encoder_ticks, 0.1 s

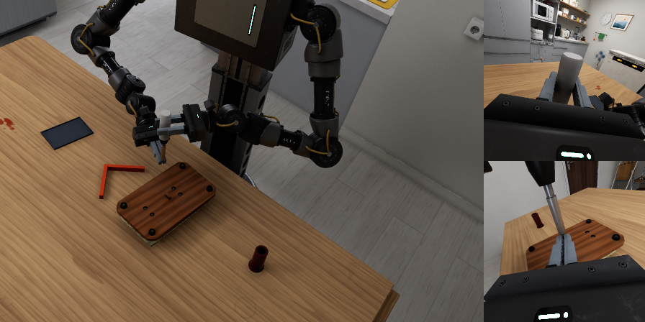R joints 23 34 -77 109 17 -15 32, 454 -13 153, 61 76 -22, 78 -63 0, 3. L joints 21 28 -60 126 8 -29 28, 469 -15 306, 66 -75 -5, -75 -66 0, 30. Torso joints 833. Base. Camera 1307 457 1250, -66 -17 -73, -42 89 17
2313,2438,1166,3292,2239,1881,2415,3,2281,2369,1363,3477,2144,1715,2367,30,833,0,0,2048

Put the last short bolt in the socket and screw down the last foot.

2280,2420,1175,3297,2291,1858,2372,0,2280,2369,1363,3476,2144,1718,2369,0,834,0,0,2048
